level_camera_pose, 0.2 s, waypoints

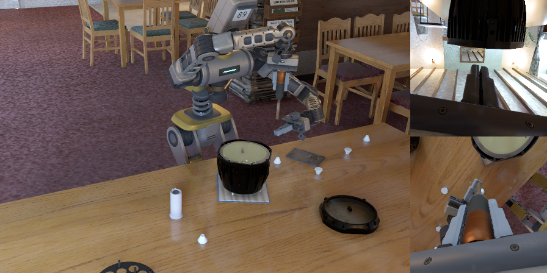R 298 608 1696, 0 100 0, -97 0 23, 31. L 309 803 1710, -82 18 -55, 52 -17 -84, 2. Base. Camera 991, 1 44 90, 100 -2 0
R574652674500600500403500523031 L577701677418518445552483416002 B500500500

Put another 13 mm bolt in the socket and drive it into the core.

R574652674500600500403500523000 L577698676419515443557496418000
